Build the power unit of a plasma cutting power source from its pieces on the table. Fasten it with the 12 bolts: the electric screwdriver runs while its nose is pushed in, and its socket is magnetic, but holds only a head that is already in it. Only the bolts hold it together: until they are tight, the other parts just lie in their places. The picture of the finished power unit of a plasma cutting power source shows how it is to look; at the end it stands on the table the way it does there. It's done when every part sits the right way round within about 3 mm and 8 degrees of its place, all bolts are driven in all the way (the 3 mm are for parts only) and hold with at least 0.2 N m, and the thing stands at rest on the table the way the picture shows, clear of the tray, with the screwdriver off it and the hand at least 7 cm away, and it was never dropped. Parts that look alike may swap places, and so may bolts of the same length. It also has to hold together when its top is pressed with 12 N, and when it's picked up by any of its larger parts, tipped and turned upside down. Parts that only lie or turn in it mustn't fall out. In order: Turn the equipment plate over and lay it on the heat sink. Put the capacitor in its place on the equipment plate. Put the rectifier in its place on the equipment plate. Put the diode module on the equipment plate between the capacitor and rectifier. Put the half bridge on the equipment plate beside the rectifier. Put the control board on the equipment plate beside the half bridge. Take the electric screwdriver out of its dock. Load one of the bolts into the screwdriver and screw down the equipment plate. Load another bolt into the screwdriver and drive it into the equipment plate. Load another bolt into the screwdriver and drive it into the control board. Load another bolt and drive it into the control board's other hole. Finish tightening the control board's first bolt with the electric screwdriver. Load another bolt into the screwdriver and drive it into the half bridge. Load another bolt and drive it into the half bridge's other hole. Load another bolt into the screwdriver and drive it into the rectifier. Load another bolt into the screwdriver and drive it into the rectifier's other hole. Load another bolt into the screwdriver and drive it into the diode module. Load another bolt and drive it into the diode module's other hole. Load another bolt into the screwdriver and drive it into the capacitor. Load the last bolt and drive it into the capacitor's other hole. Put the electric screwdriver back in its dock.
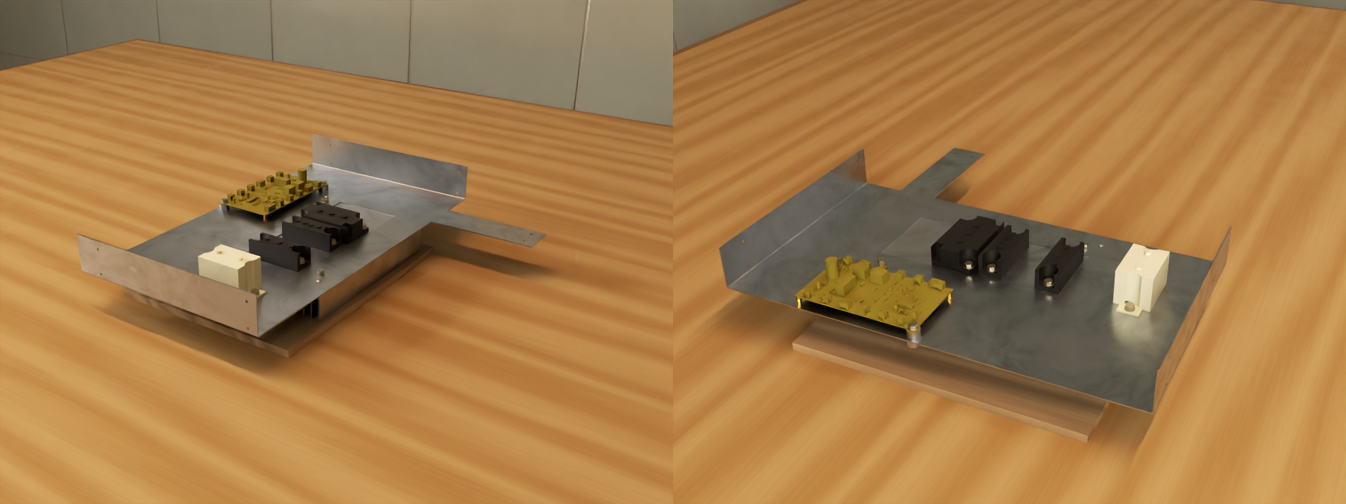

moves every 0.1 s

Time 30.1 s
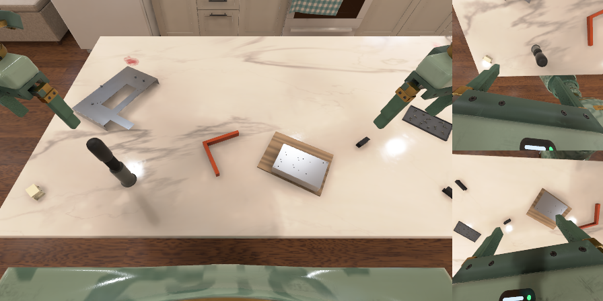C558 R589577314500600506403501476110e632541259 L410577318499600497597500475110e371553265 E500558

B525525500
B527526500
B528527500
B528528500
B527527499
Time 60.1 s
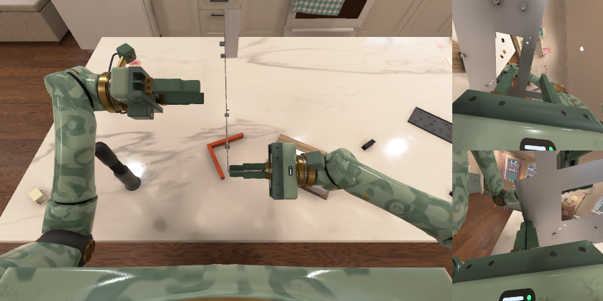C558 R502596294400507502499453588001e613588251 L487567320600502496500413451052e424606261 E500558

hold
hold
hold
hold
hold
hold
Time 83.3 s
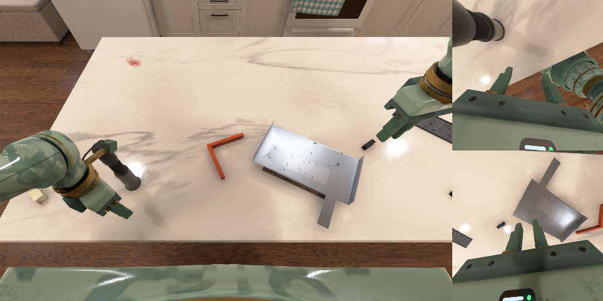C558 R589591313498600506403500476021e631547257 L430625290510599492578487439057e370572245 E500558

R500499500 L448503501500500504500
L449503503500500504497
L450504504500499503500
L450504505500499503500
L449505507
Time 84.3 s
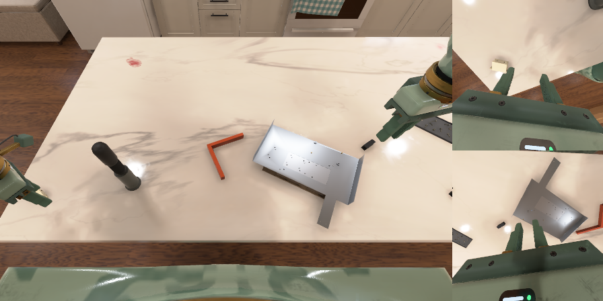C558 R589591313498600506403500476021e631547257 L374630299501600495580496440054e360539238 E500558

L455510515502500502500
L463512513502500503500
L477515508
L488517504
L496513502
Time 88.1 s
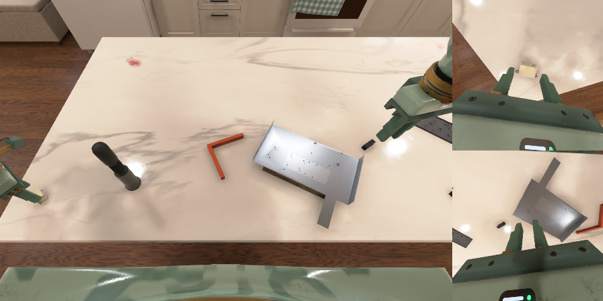C558 R589591313499600506403500476021e631547257 L360640305498600497580500440054e362553238 E500558

L500501500
L501503501
L501506501500501500500
L501510501500502500500
L501513501
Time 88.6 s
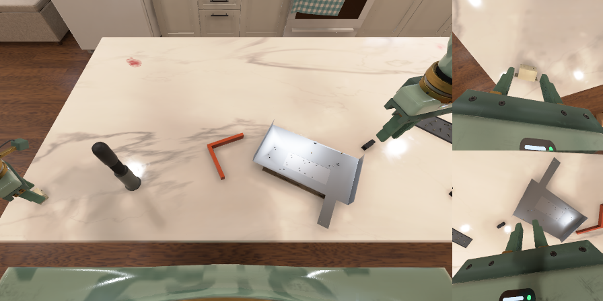C558 R589591313498600506403500476021e631547257 L360643305498600497579499438054e363557238 E500558

L501513501
L500511500
L500508499
L500506499
L500503500
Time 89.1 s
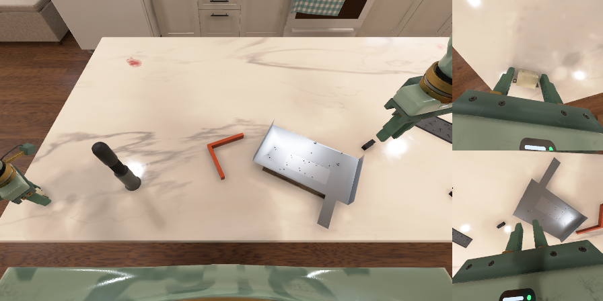C558 R589591313499600506403500476021e631547257 L361648305498600497579500438054e365562239 E500558

hold
hold
L500500500501500500460
L500500500501500500460
L500499500500500500460
L500499499500500500490
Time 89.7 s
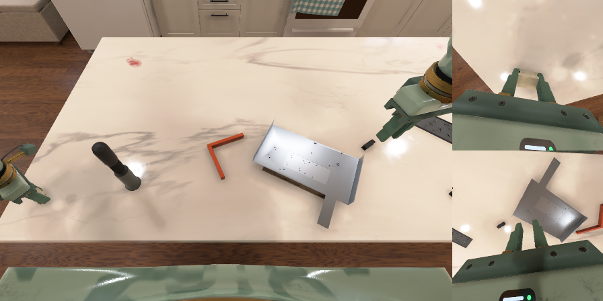C558 R589591313499600506403500476021e631547257 L361648306498600498579500438036e365562239 E500558

L500500500500500500490
L500500500500500500490
hold
hold
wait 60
L500498499
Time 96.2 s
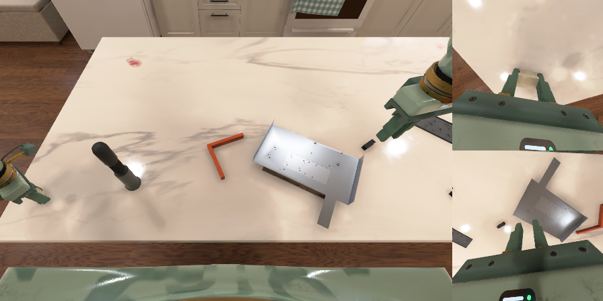C558 R589591313499600506403500476021e631547257 L361648305498600498579500438036e365562239 E500558

L500494499
L500488500
L501481502
L505476505500501499500
L510473510500502498500
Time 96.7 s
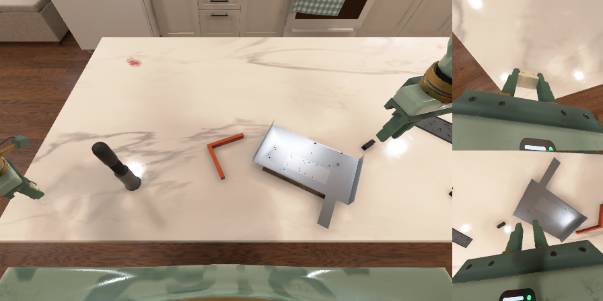C558 R589591313499600506403500476021e631547257 L362639307499600498578500437036e363556239 E500558

L519474517500504497500
L529476525500505495500
L535479531500506494500
L537479533500507494500
L538480533501507494500
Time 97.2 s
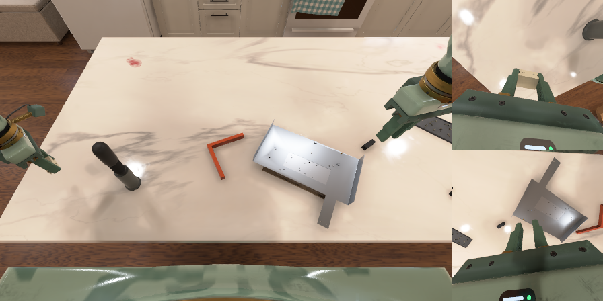C558 R589591313499600506403500476021e631547257 L379627322508600498570493429036e366563247 E500558

L540481532501508493500
L542482531501508493500
L543482529502508493500
L543482526502508493500e518511528
L544481523502508492500
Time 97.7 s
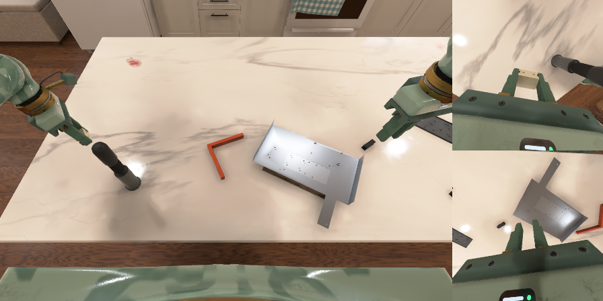C558 R589591313499600506403500476021e631547257 L403617338521598498557486419036e376570263 E500558

L544481520502508492500
R498499500 L544483517503508492500
R493497500500501502505 L544485514503507493500
R483495500500502505500 L545485511503507493500
R471491501500503509503 L546485509503508492500
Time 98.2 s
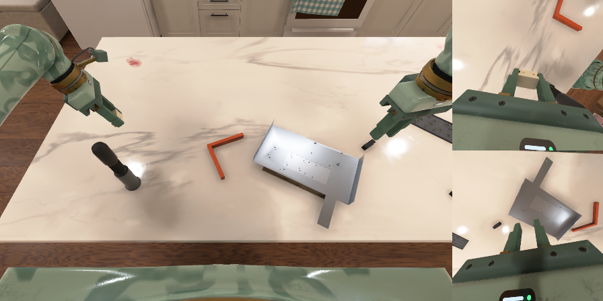C558 R584590313494600506403495478028e631547259 L428609346534594498543483411036e385572275 E500558

R459488502500504513500 L545487506503508492500e518508514
R450487503500505515504 L545488504504508492500
R447489503499505516500 L544489501504507492500
R446491503498505517505 L544490497504507492500
R446493504498505517500 L545491494504507492500
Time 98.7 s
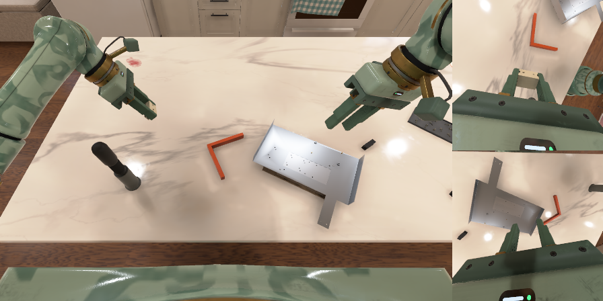C558 R556585315466594506406467487037e626551268 L453602347547588499527484405036e394576282 E500558

R446496504498505517503 L545492491505507492500e518513504
R446498504498505517500 L545493488505507493500
R446501505498505517500 L544495485505507493500
R445504505498505517500e477530513 L544496481505507492500
R448506504498505516500 L543497477505507492500
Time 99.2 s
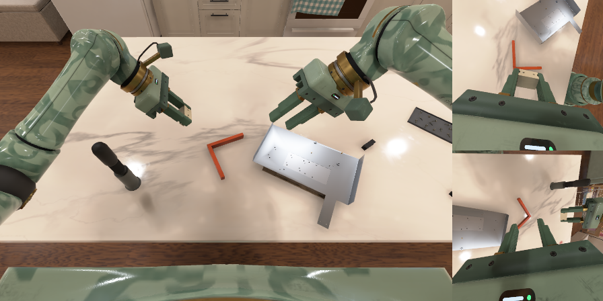C558 R527586318440580506420440497040e615562277 L477600339559581500512491401036e403583282 E500558

R452507503498504515500 L544497474505507492500e519520493
R459508502498503512504 L543497472505506492500
R469510501499502507500 L540498473505505493500
R476513500500501504500 L534499476504505494500
R482513499 L523500483503504496500
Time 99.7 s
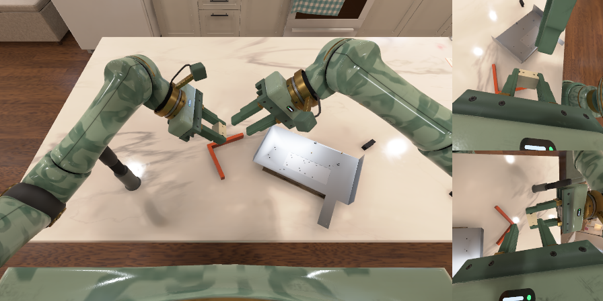C558 R508592319429570506430429502040e604573281 L498599325568573499501498400036e412593278 E500558

R488511499501501500504 L512500491
R492508499 L505499496
R496504499500500500500
R499501500
hold
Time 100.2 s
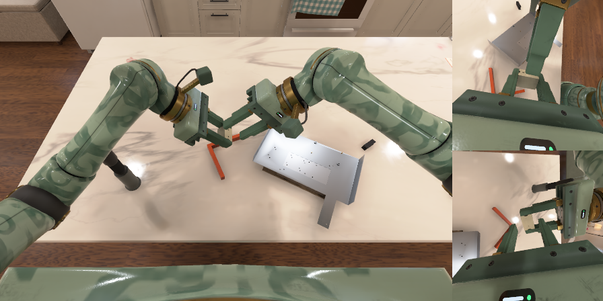C558 R505595319429570507430429502044e601576282 L500599323569573499500499400036e414594277 E500558

R500499500500500500503
hold
R500500499500500500495
R500500499
hold
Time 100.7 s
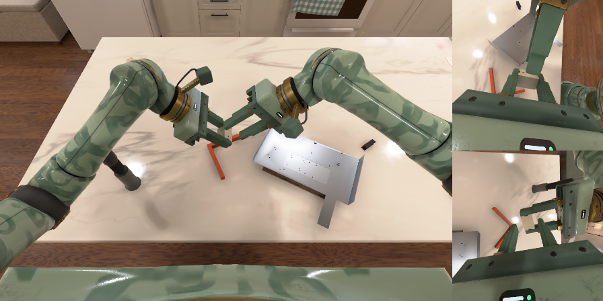C558 R505595319429570507430429502041e601576282 L500599323569573499500499400036e414594277 E500558

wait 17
R499500500
R498501500
R497502500
R495504500500500499500
R493506501
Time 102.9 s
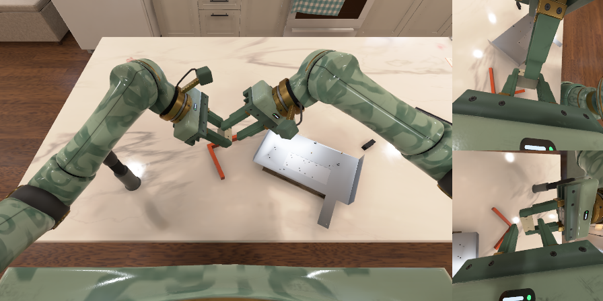C558 R504596319430571507429429502041e600577282 L500599323568573499500499400036e414594277 E500558

R492507501
R492508499
R492507499500499500500
R494505499
R496503500
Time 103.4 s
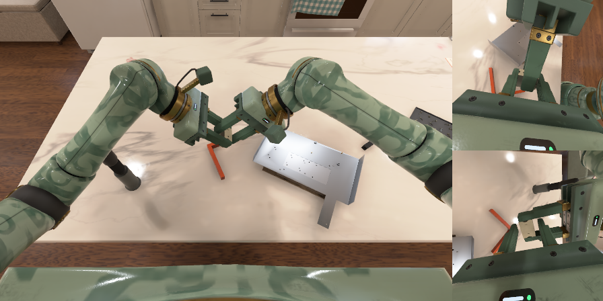C558 R500600319430571506429429501041e596579283 L500599323569573499500499400036e414594277 E500558

R498501500
hold
R500500499500500500460
hold
R500500500
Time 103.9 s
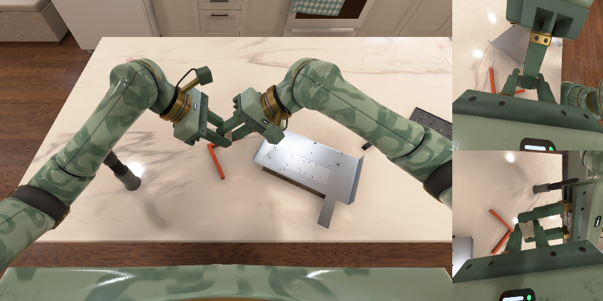C558 R499600319430571506429429501023e596579283 L500599323568573499500499400036e414594277 E500558

hold
hold
hold
hold
hold
hold
hold
L500500499500500500518
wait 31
R500499499 L499498500
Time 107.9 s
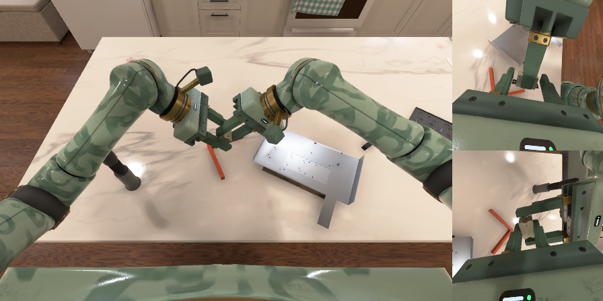C558 R499600319430571506429429502023e596579283 L500599323568573499500499400054e414594277 E500558

R501498499 L496495500
R503497500 L491490500e495497501
R505495500501500499500 L486486499
R508496501504496498500 L477483499497497502500
R511499502509490496500 L468482499494494505500
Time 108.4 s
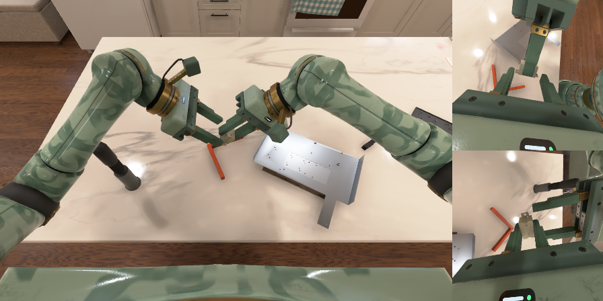C558 R502599320431572506428431498023e597578283 L494593323568574500502498400054e409591278 E500558

R514504504515482493500 L458484498490489509500
R517509506521475490500e500497503 L449486497487484512500e460466502
R518512507524470489500 L444489497485481514500
R519513507524467488500 L443492496485479516500
R519514507522466488500 L443494496486478516500
